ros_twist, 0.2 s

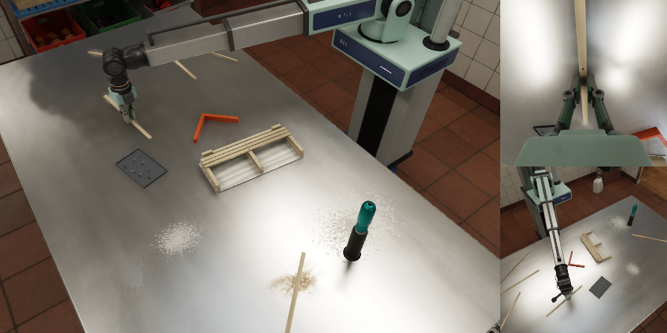R 919 -316 15, 1 -1 -100, -99 -13 -1, 11. Base. Camera 1202 821 987, -38 -54 -75, -82 58 0

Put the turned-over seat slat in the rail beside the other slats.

twist: {linear: {x: -0.005, y: 0.010, z: 0.083}, angular: {x: 0.00, y: 0.00, z: 0.00}}
gripper: {position: 0.007}
cmd_vel: {linear: {x: 0.000, y: 0.000}, angular: {z: 0.00}}
